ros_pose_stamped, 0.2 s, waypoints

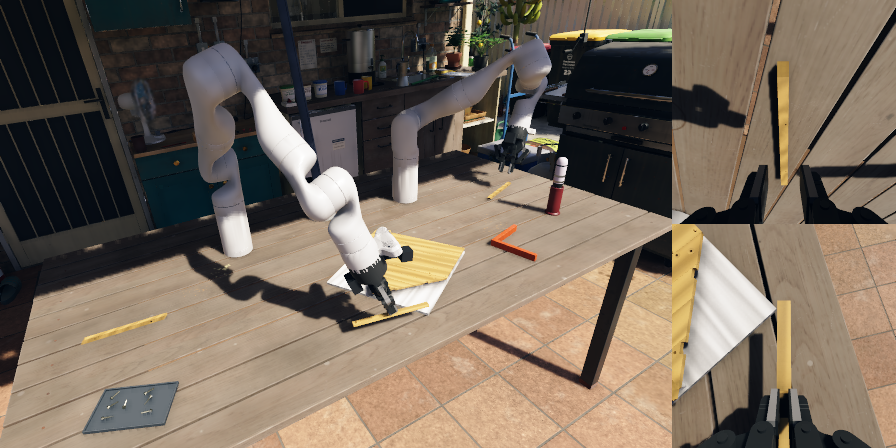R 617 -137 73, 7 37 -93, 97 -23 -2, 7. L 212 691 90, 13 -40 -91, 95 31 0, 26. Camera 1196 -536 641, -80 39 -46, 47 88 -7
right_pose: {position: {x: 0.6165, y: -0.1369, z: 0.0731}, orientation: {x: -0.770, y: -0.608, z: -0.145, w: 0.128}}
right_gripper: {position: 0.0066}
left_pose: {position: {x: 0.2121, y: 0.6906, z: 0.0899}, orientation: {x: 0.575, y: 0.789, z: -0.127, w: 0.176}}
left_gripper: {position: 0.0258}

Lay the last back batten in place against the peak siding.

right_pose: {position: {x: 0.6027, y: -0.0847, z: 0.0761}, orientation: {x: -0.726, y: -0.661, z: -0.137, w: 0.134}}
right_gripper: {position: 0.0000}
left_pose: {position: {x: 0.2120, y: 0.6907, z: 0.0899}, orientation: {x: 0.575, y: 0.789, z: -0.127, w: 0.177}}
